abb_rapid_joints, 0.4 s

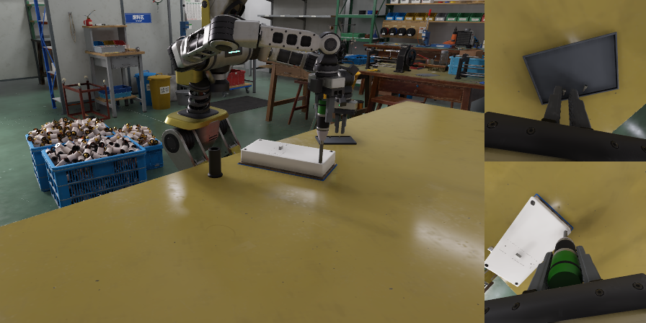R joints 110 26 -117 64 -66 83 -28, 566 -197 198, 1 1 -100, 87 -50 0, 36. L joints 71 43 -80 90 -104 85 -38, 482 217 39, 0 -1 -100, -99 -11 0, 13. Torso joints 352. Base. Camera 976 -1280 490, -51 78 -36, 84 54 0
T_ROB_R: MoveAbsJ [110.3,26.0,-116.7,63.9,-65.8,82.5,-27.9], vmax, fine, tool0;
T_ROB_R: g_MoveTo 36.4;
T_ROB_L: MoveAbsJ [70.6,43.3,-80.5,90.0,-103.9,85.5,-37.8], vmax, fine, tool0;
T_ROB_L: g_MoveTo 13.0;
Set_torso [352.4];
Set_base [0.0,0.0,0.0];

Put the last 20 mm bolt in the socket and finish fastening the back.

T_ROB_R: MoveAbsJ [110.1,26.1,-116.7,63.9,-65.9,82.2,-28.0], vmax, fine, tool0;
T_ROB_R: g_MoveTo 26.5;
T_ROB_L: MoveAbsJ [70.6,43.4,-80.5,90.1,-103.9,85.4,-37.8], vmax, fine, tool0;
